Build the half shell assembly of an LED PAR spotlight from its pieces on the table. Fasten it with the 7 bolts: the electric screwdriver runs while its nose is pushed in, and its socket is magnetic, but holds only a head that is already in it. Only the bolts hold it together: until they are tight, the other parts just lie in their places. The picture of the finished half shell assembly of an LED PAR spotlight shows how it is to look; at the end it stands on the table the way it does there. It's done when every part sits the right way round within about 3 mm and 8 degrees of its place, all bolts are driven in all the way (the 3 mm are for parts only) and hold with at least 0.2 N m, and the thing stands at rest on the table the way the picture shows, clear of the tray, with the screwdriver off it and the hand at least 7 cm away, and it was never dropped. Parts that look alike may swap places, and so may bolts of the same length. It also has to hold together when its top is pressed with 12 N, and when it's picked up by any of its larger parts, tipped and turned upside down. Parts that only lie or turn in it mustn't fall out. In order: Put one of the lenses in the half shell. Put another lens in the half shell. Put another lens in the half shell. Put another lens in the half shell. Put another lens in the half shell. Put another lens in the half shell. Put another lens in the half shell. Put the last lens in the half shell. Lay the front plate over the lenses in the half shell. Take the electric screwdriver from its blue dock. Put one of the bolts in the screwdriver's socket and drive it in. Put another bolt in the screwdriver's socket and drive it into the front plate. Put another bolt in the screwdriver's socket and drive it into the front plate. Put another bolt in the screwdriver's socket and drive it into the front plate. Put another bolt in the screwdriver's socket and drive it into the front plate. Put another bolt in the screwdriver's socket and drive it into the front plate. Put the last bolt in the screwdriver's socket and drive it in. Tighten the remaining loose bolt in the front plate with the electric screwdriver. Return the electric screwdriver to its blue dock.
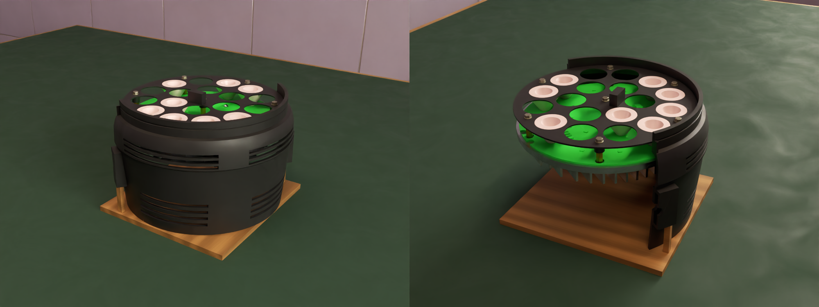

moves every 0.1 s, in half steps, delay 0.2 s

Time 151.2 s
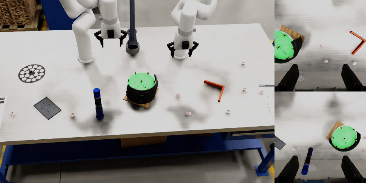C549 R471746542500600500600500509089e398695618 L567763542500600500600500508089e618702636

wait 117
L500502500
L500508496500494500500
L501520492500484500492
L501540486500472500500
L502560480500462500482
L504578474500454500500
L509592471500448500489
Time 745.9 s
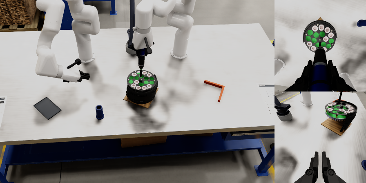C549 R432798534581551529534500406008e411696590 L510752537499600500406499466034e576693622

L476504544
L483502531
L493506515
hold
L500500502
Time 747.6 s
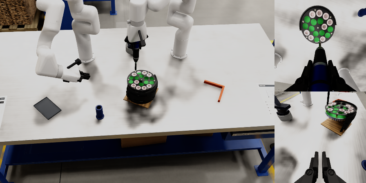C549 R432798534581551529534500406008e411696590 L504753549499600500406499467034e577692626

L500508502
L502508500
L500506500
L500506500
L500506500
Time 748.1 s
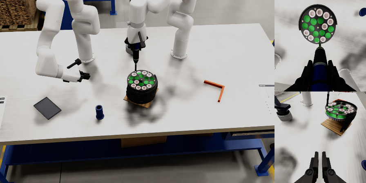C549 R432798534581551529534500406008e411696590 L504756549499600500406499467034e577692626

L500504500
L500498500
hold
hold
hold
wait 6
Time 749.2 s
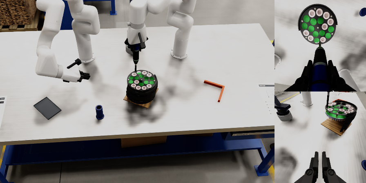C549 R432798534581551529534500406008e411696590 L504757549499600500406499467034e577692626

L500500500
L500504500
L502508502
L502510502
L504510502
L502512502
hold
L504512502
hold
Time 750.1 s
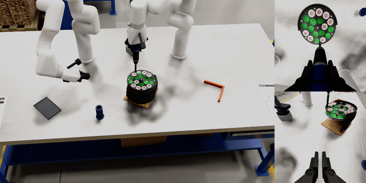C549 R432798534581551529534500406008e411696590 L504758549499600499406498467034e578692627

L504510502
hold
hold
hold
hold
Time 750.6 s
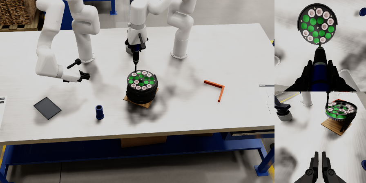C549 R432798534581551529534500406008e411696590 L504758549498600499406498467034e578692627

hold
L502510502
L502512502
hold
L504512502
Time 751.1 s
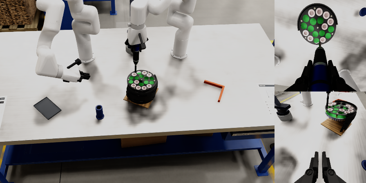C549 R432798534581551529534500406008e411696590 L504759549498600499406498466034e578692627

L504512502
L504514502
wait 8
L502514502
hold
hold
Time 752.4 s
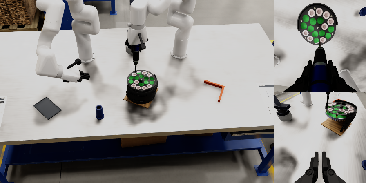C549 R432798534581551529534500406008e411696590 L504759549498600499406498467034e578692627

hold
hold
hold
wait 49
R500498498500500500504
R503492492502498498500 L504512500
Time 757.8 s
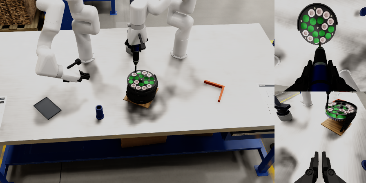C549 R432798534581551529534500406008e411696590 L504759549499600499406498467034e578692627

R507482483504498496512 L502510500
R514468471509496493500 L502506500
R520454456511494489516 L500500500
R525442440515492485500 L500492502
R526434430518492481520 L500484500
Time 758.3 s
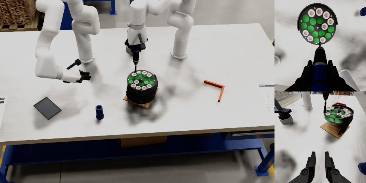C549 R435792528583545534536503407026e410698585 L504758549499600499406499467034e578692627

R529428422518490479500 L496470496502496500500
R531426422518492479517 L487456487502488502500
R534434433518492479500 L472456472502476504500
R537444445516494481509 L459464460503466506500
R539460465513496485500 L450472446503454508500
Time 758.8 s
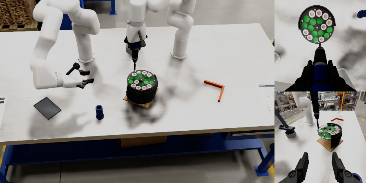C549 R442774510585526546545510411057e408708569 L501751546497600500409498458034e576692623

R544472484509496489500 L443482437505444510500
R542488502 L436496428507436513500
R537498511502500496500 L434510426509434513500
R525500512 L432520430509436513500
R517504509 L435526438509442511500e465534435
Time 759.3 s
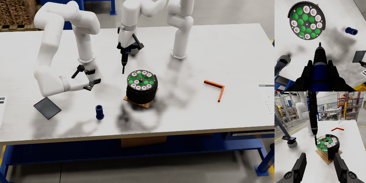C549 R453768506585516550548513413062e409710566 L486749530488599503442495419034e566697606

L444530445507450509500
L458528454507460507500
R500500500 L470518469505474506500
L481508482502484504500
L493504491
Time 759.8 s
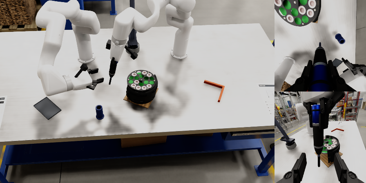C549 R455769508585516550548513413062e410709567 L473756517480598504479499402034e558705593

L498498498500498502500
hold
hold
hold
hold
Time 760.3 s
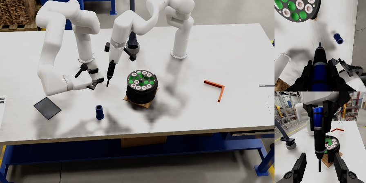C549 R455769508585516549548513413062e410709567 L472757516479598503482499402034e558706592

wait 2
R506500504
R515502509
R529504518
R536506525500500500495
R540506525
R542506526500500500490
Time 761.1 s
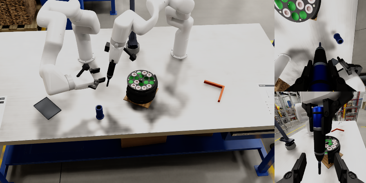C549 R459769510585516550548513413062e412707569 L472757516479598503482499402034e558706592

R540506523
R536506521
R527504516
R515502509
R508500505
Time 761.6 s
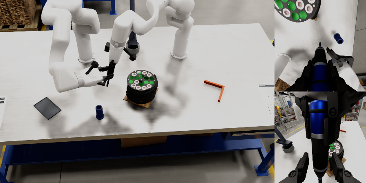C549 R469771516585516550548513413052e415704573 L472757516479598503482499402034e558706592

R502500502500500500503
R500500500500500500503
R498500500500500500460
R500500500500500500460
R500500500500500500460
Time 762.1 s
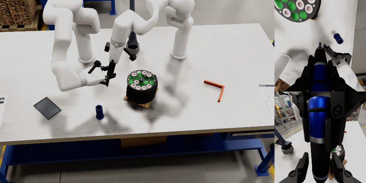C549 R470771517585516550548513413053e415704574 L472757516479598503482499402034e558706592

R500500500500500500460
R500500500500500500460
R500500500500500500465
L500498500
hold
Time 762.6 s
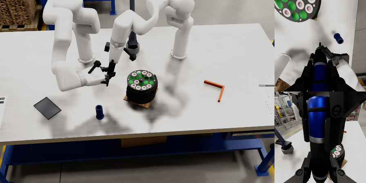C549 R470771517585516549548513413035e415704574 L472757516479598503482499402034e558706592

hold
L500498500
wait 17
L500500500500500500528
hold
hold
hold
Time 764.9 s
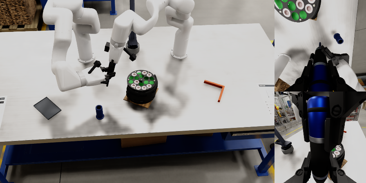C549 R470771517585516549548513413034e415704573 L472757516479598503482499402036e558706592

L500502500
hold
hold
hold
L500496500
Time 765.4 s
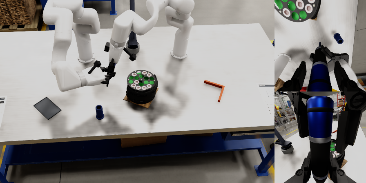C549 R470771517585516549548513413034e415704574 L472757516479598503482499402063e558706592

L502490498
L504476498
L508462499
L512448499
L518434500
R496498496 L526434502500504498503
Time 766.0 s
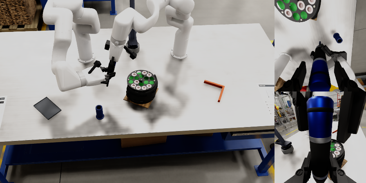C549 R470771517585516549548513413034e415704574 L473751516479598503482499402063e558706592

R491498485498504498500 L536444505498508498503
R483498466496508496500 L551466508498514498503
R472498447497514492500 L569486512496522498494
R460496428495518486500 L589500514494528496493
R451496416495522484500 L597512518494532496500
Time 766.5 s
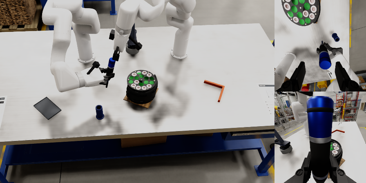C549 R468771513587515546545510411034e413706571 L483738517480598503474498403065e562702596

R449498411496522482500 L607522519494534496490
R454506422496520482500 L609524521494534496500
R463518439497516486500e483538464 L606524523495536494500
R477528460499512490500 L604524523495536494500
R488538477499506494500 L607526521495534494497
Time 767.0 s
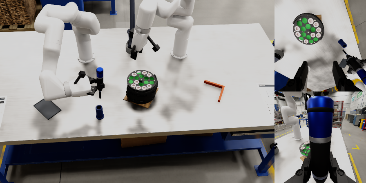C549 R456772492596503529529501404034e407716561 L509742522485599502447493415055e574694613

R495548490 L609520521494534496500
R498554496 L606522525496536496500
R502558500 L602522525497536494500
R500562500500502500500 L602524525497536494497
R500558500 L601520521497534494500
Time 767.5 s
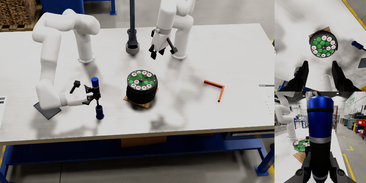C549 R453784487597500526526499403034e405724554 L537748528490599501422493437052e580692628

R500552500 L605520521497534494500
R502548500 L604520525497536494500
R500538500 L602522527497536494496
R500526500 L602522525499536494500
R500516500 L596518522499534494500
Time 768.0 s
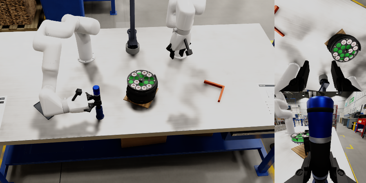C549 R454798487597500525525499403034e404731550 L564754534495600500406495465048e584693640

R500510500 L581518519499528494500
R498506500 L565514516498520496500
L543510512500514496500
L523504508500508498503
L508500503500504498503
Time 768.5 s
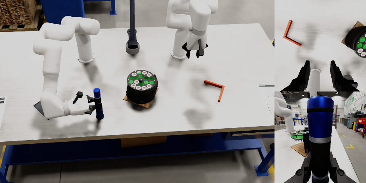C549 R454801488597500525525499403034e404732549 L585759540499600500401499490045e586695646

L504500500500500500503
L500500500500500500503
L500500500500500500495
hold
hold
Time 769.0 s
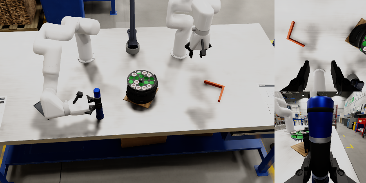C549 R454801488597500525525499403034e404732549 L587759540500600500400500492048e586695647

L500500500500500500507
hold
hold
R498502498500500500528
hold
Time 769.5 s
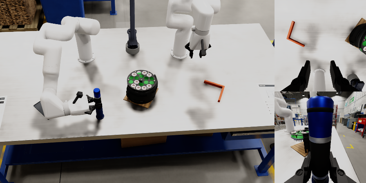C549 R454801488597500525525499403034e404732549 L587759540500600500400500493044e586695647

hold
R498502500
hold
hold
hold
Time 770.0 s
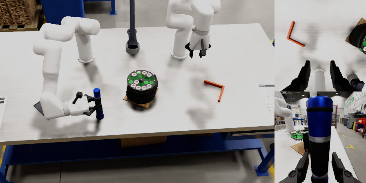C549 R454802487597499525525499403061e404733549 L587759540500600500400500493044e586695647

R494500499
R486500497
R472500494
R461502491
R447502485
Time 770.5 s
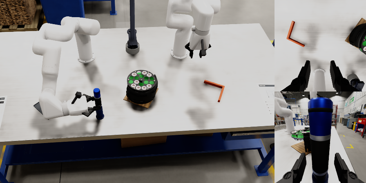C549 R451801487597500525525499403063e403733549 L587759540500600500400500493044e586695647

R435500482e479530492
R435500482
R445500487
R461502491
R473500492
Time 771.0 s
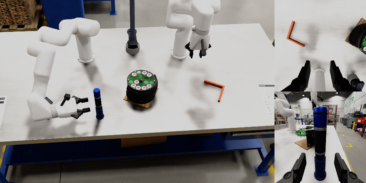C549 R436802483597500525525499403063e397740547 L587759540500600500400500493044e586695647

R486500495
hold
hold
hold
R500500500
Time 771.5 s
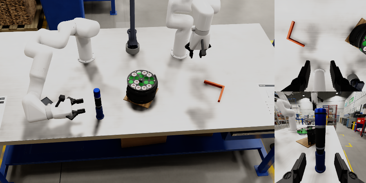C549 R432802482597500525525499403063e395743547 L587759540500600500400500493044e586695647

hold
hold
hold
hold
hold
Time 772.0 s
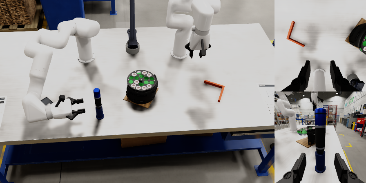C549 R432802482597500525525499403063e395743547 L587759540500600500400500493044e586695647

hold
hold
hold
hold
hold
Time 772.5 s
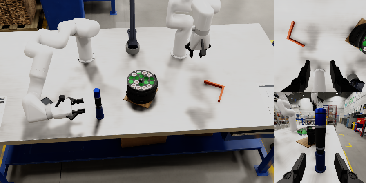C549 R432802482597500525525499403063e395743547 L587759540500600500400500493044e586695647

done
